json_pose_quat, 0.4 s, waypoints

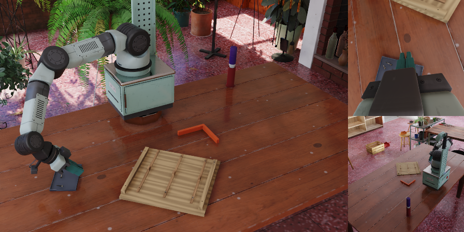R 324 -404 52, 5 67 -74, 100 -8 -1, 6. Camera 1553 -698 1068, -73 42 -54, 48 88 2
{"arm": {"position": [0.324, -0.404, 0.052], "rotation": [0.245, -0.688, -0.631, -0.262], "gripper": 0.006}}

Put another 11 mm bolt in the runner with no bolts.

{"arm": {"position": [0.378, -0.338, 0.070], "rotation": [0.100, -0.797, -0.578, -0.140], "gripper": 0.000}}
